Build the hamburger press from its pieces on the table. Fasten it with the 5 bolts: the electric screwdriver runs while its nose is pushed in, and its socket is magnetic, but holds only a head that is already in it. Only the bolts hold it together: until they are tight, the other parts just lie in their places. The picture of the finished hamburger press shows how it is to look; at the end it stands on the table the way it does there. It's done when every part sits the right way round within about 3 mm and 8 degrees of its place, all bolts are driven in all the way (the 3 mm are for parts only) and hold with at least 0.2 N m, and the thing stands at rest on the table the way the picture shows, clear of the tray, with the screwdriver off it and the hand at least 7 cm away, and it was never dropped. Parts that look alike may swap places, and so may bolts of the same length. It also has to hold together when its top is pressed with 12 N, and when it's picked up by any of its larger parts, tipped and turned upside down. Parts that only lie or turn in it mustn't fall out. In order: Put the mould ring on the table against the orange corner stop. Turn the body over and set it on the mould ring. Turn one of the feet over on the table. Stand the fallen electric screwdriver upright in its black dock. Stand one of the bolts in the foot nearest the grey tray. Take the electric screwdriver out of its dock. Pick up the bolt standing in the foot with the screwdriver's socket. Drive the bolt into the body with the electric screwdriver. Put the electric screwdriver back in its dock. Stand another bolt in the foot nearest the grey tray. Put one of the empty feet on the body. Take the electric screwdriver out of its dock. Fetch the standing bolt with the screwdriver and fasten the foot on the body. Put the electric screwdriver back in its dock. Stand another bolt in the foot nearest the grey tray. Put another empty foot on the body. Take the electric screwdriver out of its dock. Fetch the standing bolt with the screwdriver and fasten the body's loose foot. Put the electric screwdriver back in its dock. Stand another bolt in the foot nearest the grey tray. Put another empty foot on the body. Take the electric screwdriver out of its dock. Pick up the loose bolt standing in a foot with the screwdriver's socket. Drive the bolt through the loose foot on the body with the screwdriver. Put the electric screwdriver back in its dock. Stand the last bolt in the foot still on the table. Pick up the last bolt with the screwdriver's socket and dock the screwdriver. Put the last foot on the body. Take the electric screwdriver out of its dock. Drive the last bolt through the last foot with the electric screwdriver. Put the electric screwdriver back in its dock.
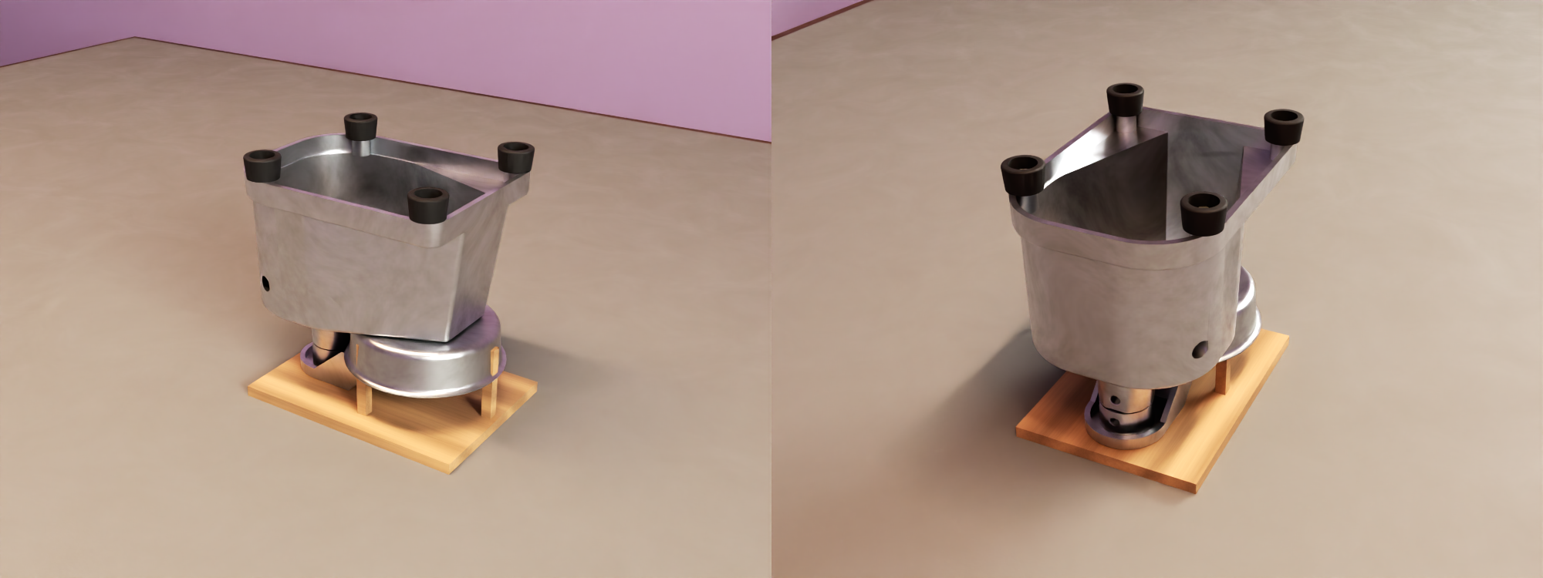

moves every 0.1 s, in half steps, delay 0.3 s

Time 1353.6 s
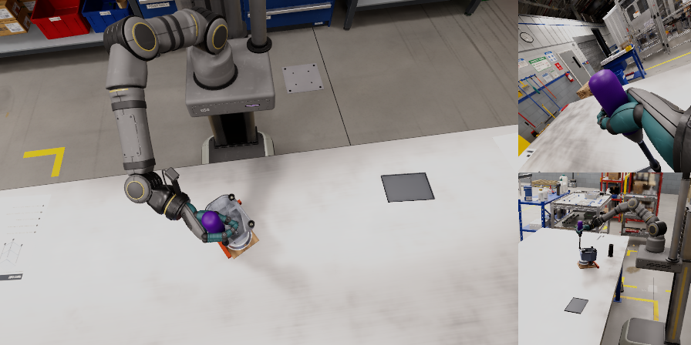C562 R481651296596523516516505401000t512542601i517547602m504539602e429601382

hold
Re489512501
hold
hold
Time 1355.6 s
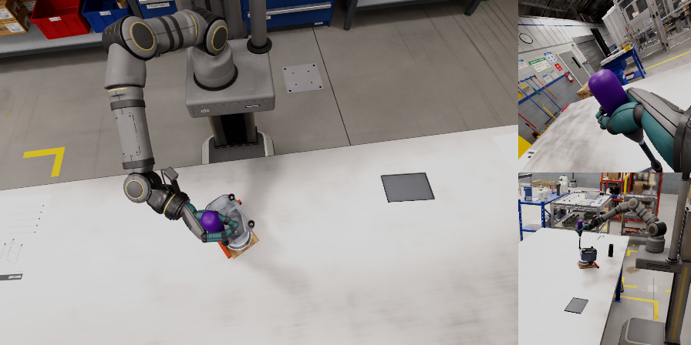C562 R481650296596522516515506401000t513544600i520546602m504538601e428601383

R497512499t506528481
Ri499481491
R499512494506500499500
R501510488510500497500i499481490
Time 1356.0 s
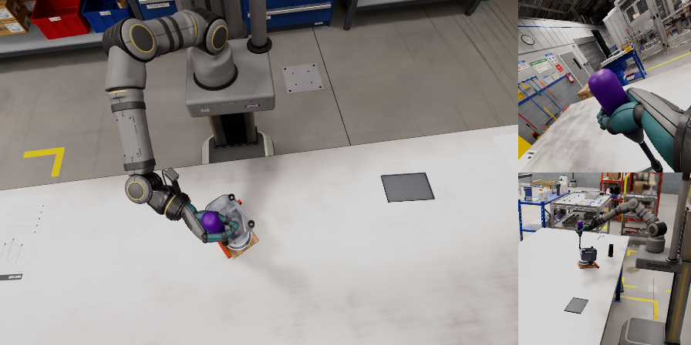C562 R481651296596522516515504401000t513544601i518548602m504538601e427602382

R492510486511500492500t505529480i499482491
R484508488510500485500
R478508498502502483500
R483510511491502484500
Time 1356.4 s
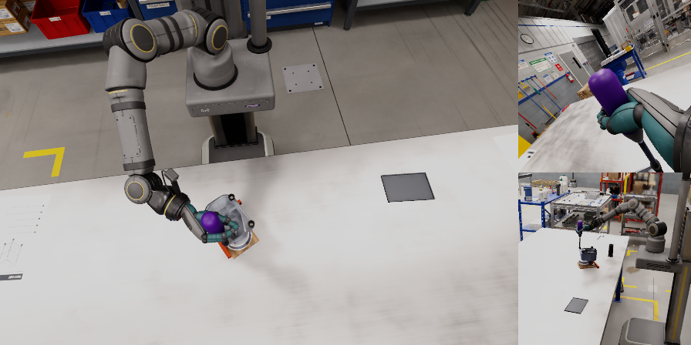C562 R481651296596522517516506401000t513544601i518548603m504538601e428602382

R493512520484502491500
R503514523481500499500
R513516520483500507500
R521516514489500513500
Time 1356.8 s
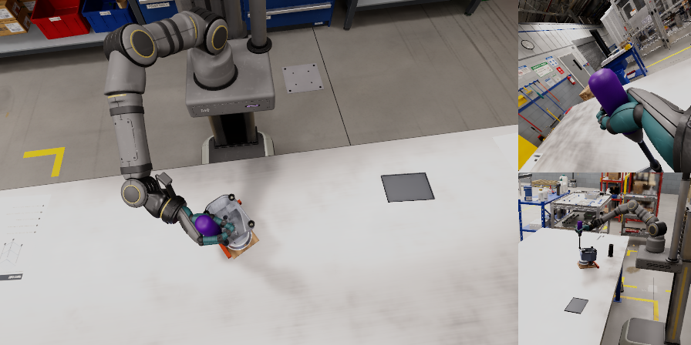C562 R478650295597516517516506401000t513544600i519548602m504538601e426605382

R525516505496500518500
R525516496503500519500
R520514487511500517500
R514512479517502511500
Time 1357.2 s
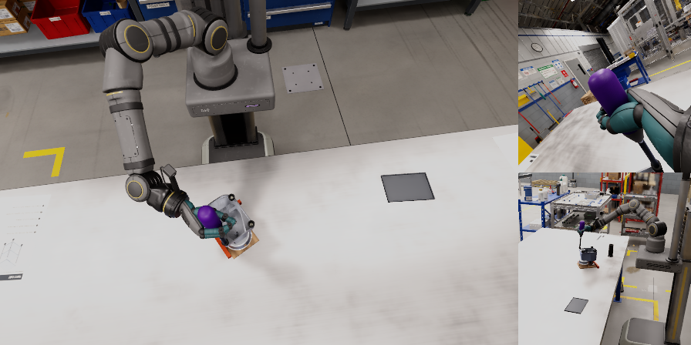C562 R480651299597520515516496401000t513544600i519548602m504538600e424603384

R505510472522502504500
R495508471523502497500
R487508475520502487500
R479508482515502481500
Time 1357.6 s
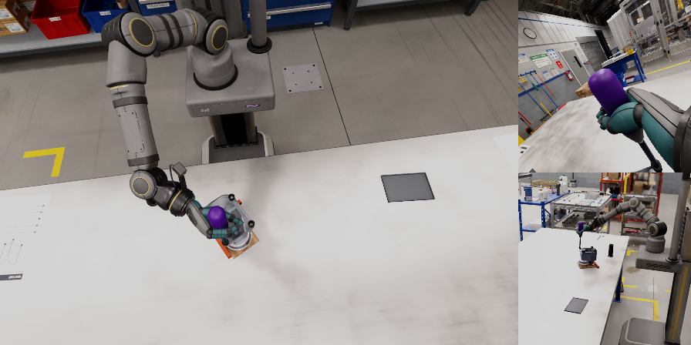C562 R483652298594530515516501401000t513544600i519548602m504538600e428600384

R478506496505500479500
R479508507493500483500
R490508515488500491500
R501510515488500499500
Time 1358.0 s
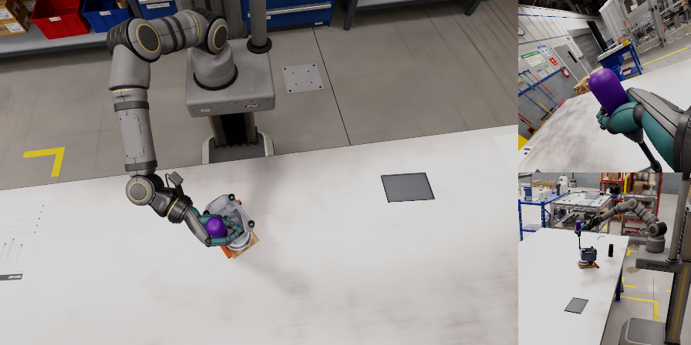C562 R482651294595525518515511402000t513545600i519548602m504538600e430602381

R506512511492500502500
hold
hold
hold
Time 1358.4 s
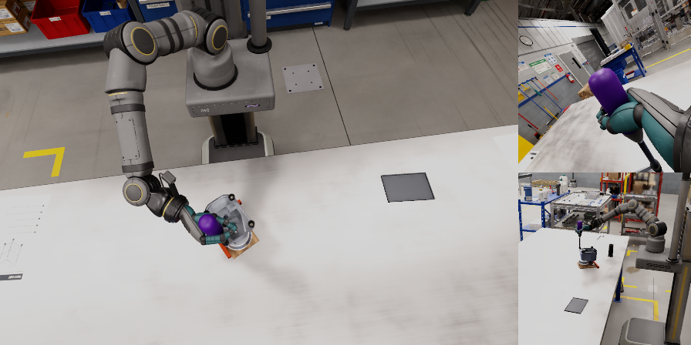C562 R480651296597520517516506401000t513545600i519548602m504538600e427603382

hold
hold
hold
hold
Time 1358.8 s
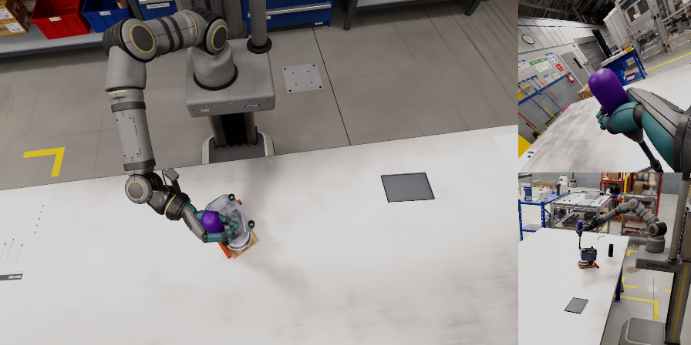C562 R481651296596522516516504401000t513545600i519548602m504538600e427602382

hold
hold
hold
Rt506528481
